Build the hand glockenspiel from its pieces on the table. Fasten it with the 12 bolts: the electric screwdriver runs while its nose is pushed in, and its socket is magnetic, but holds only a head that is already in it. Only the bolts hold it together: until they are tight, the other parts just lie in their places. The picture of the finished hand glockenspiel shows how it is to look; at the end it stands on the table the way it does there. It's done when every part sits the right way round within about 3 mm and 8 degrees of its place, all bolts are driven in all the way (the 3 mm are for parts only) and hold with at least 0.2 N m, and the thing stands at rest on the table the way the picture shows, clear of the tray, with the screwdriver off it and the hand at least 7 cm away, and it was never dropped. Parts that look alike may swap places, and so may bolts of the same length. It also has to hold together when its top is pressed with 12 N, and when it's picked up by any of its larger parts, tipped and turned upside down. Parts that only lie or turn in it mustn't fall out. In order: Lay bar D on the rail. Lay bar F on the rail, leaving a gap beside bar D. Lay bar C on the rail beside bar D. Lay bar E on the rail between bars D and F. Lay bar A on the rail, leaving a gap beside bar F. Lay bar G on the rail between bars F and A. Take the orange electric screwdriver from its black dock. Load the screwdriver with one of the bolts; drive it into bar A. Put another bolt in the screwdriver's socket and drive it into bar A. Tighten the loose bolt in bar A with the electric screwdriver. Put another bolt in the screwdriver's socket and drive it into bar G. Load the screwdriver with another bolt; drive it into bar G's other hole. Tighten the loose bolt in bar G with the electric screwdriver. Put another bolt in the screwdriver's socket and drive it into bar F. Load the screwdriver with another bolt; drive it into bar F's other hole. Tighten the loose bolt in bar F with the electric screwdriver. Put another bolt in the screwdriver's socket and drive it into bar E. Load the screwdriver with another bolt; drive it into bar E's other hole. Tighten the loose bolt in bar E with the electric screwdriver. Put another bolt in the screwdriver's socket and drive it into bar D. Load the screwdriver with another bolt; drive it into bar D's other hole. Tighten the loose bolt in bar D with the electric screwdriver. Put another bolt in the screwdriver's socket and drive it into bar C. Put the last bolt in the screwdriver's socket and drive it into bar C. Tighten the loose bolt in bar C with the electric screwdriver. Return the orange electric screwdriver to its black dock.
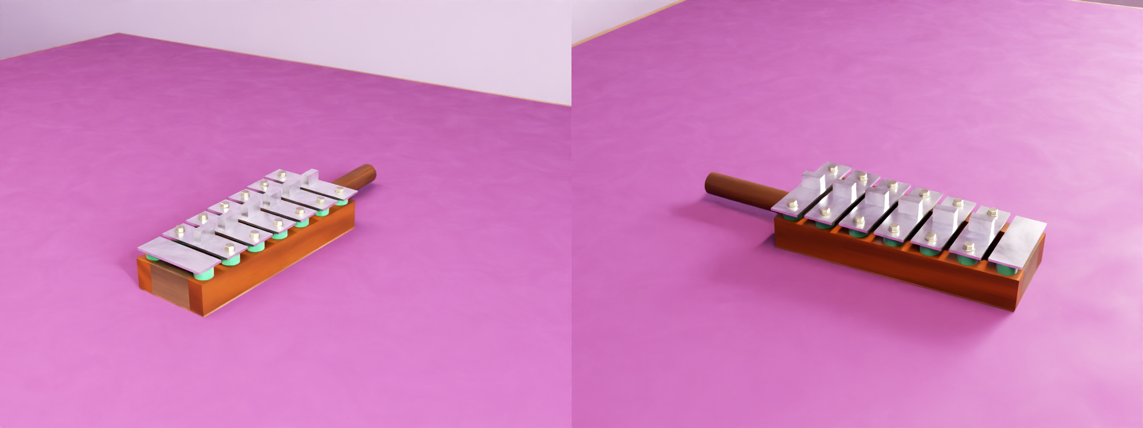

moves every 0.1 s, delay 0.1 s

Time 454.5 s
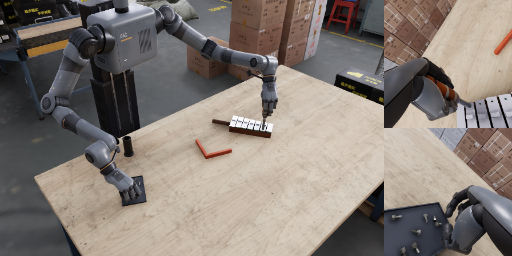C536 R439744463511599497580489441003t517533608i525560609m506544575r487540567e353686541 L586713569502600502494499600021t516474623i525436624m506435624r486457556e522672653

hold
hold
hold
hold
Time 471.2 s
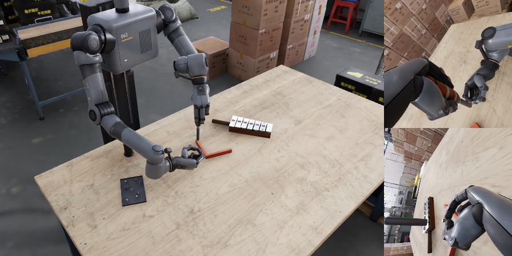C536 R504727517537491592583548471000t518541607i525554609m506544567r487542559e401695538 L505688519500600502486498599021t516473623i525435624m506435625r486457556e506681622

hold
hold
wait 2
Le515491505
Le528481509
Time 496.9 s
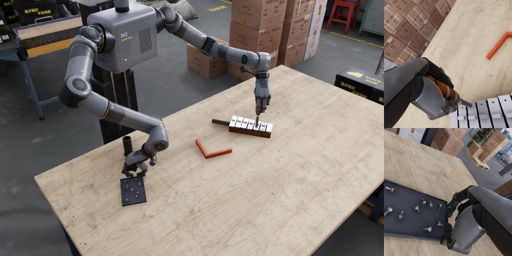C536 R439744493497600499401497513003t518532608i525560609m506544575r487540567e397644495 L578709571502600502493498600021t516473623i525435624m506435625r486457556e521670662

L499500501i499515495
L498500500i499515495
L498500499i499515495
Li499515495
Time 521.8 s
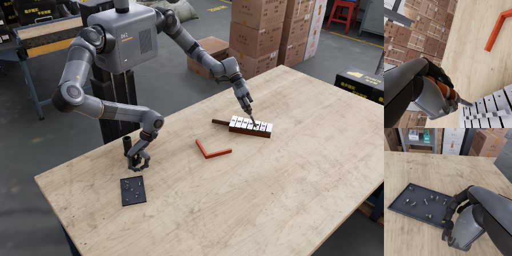C536 R446740499528588462406517470000t518539607i524553608m506545564r486543556e388651496 L565711576546588488496516599021t517473623i525435624m506435625r486457556e503681682

R511497512493474487500 L497484496501500502500t503469488i500515495
R511496511495474486500 L486484489501500503500i500515495
R512496510496475485500 L477485480501499504500i500515495e504507482
R514497508497475484500 L471485471502499506500i500515495
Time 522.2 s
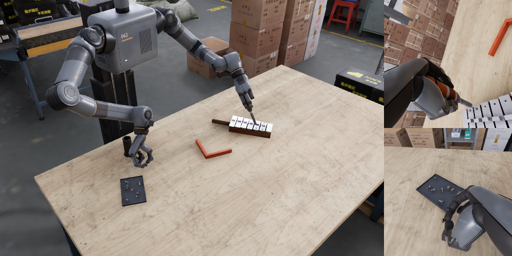C536 R453738505558576470429529436000t518539607i524553608m506545564r486543556e381648496 L562705572541591490495513599021t517473623i525435624m506435625r486457556e505682678

R515497507498474484500 L467485467503499507500i500515495
R517496504498474485500 L464485466503499507500i500515495
R519496503499474485500 L463485466502499508500i500515495
R520497502500474484500 L463485465502499508500i500515495
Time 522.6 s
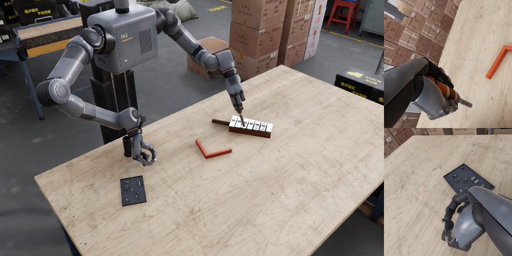C536 R461736508581559495467539414000t518539607i524553608m506545564r486543556e375644497 L547699558532595494492509599021t516473623i525435624m506435625r486457556e509684664

R522497500501474484500 L464485465502498507500i500515495
R525497498502474485500 L464485466502499507500i500515495
R527497496502474485500e508498498 L465485467502499508500i500515495
R527498495504475487500e519498495 L466486469502499508500i500514495e497499460
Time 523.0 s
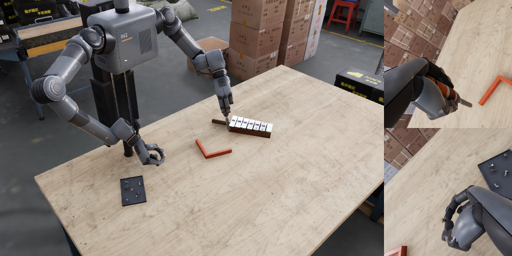C536 R472734511588538529512542410000t518539607i524552608m506545564r486543556e375643497 L531693543521598498489505599021t516473623i525435624m506435625r486457556e510684646

R527498494506477489500 L468488470501499507500i500514495
R528498493507477490500 L468488470501499507500i500515495
R531497492509476490500e555494494 L467486470502499507500i500515495
R533497493510475491500 L468489472502499506500i500514495
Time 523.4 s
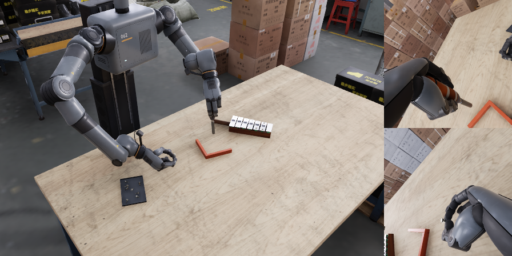C536 R483732510577518562550544425000t518539607i524552608m506545564r486543556e392642494 L516688529510600501487501599021t516473623i525435624m506435625r486457556e508682629

R533496495510475492500 L472492474501499505500i500514495
R531496498510477494500 L480499482500499504500i500514495
R528496502510480495500 L490507492500500502500i500514495
R523494509508485497500 L497509498i500514495
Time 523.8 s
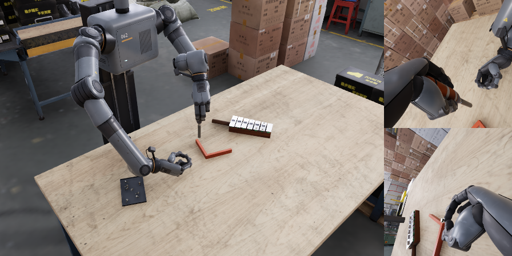C536 R496730509550499587577546456000t518539607i524552608m506545564r486543556e415649499 L505686519503600503486498599021t516473623i525435624m506435625r486457556e505681621

R519494515505490498500 Li500514495
R514493515502495499500 Li500514495
R508494514 Li500514495
R504496509 Li500514496
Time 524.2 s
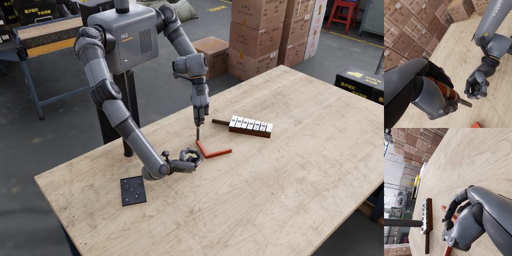C536 R503728515538492592583547470000t518539607i524552608m506545564r486543556e421650502 L505688519503600503486498599021t516473623i525435624m506435625r486457556e505681621

Li500514496
Li500514496
Li500515495
R500500500501500499500 Li500515495
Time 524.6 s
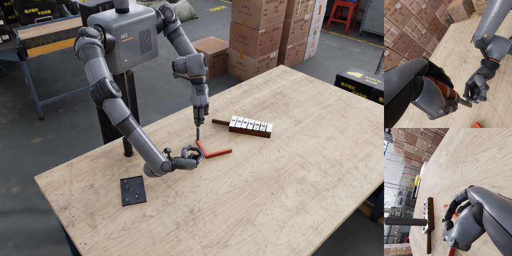C536 R504727517538492592583547470000t518539607i524552608m506545564r486543556e421650502 L505688519503600503486498599021t516473623i525435624m506435625r486457556e505681621

Li500515495
R499499501500500500500 Li500515495
Li500515495
Li500515495
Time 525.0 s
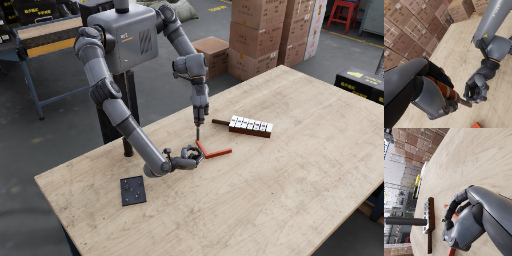C536 R504727517538491592583547470000t518539607i524552608m506545564r486543556e421650502 L505688519503600503486498599021t516473623i525435624m506435625r486457556e505681621

R500500500 Li500515495
Li500515495
Li500515495
Li500515495e505497502
Li500515495e517489506
Li500515495e527480508
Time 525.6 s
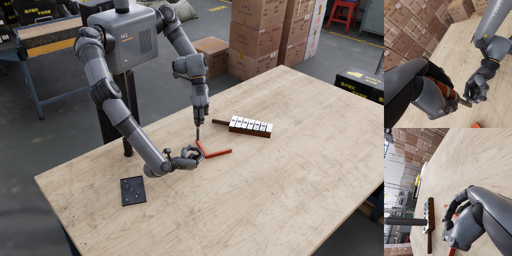C536 R504727517538491592583547470000t518539607i524552608m506545564r486543556e421650502 L505689519503600503486498599021t516473623i525435624m506435625r486457556e508679622

Li500515495e530476509
Li500515495e528474508
Li500515495e525474507
L500499500500500501500i500515495e515483504
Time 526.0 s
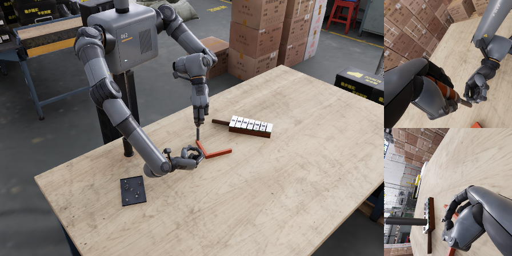C536 R504727517538491592583547470000t518539607i524552608m506545564r486543556e421650502 L505688519503600503486498599021t516473623i525435624m506435625r486457556e520668626

Li500515495
L499499501i500515495
Li500515495
Li500515495
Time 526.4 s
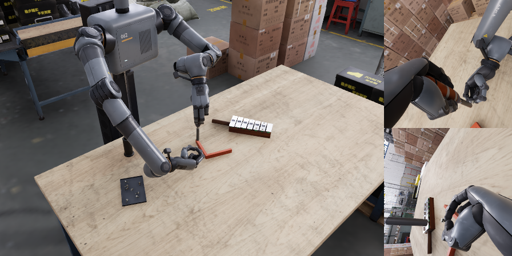C536 R504727517538491592583547470000t518539607i524552608m506545564r486543556e421650502 L505688519502600503486498599021t516473623i525435624m506435625r486457556e522667626

Li500514495
L500499500i500514495
Li500514495
Li500514495
Li500514495
Li500514495
Li500514495
Li500514495
Li500514495
Li500514495
Li500514496
Li500514496
Li500514495
Li500515495
Li500514495
Li500514495
Li500514495
Li500514495
Li500514495
Li500514495
Li500514495
Rt500502500 Li500514495
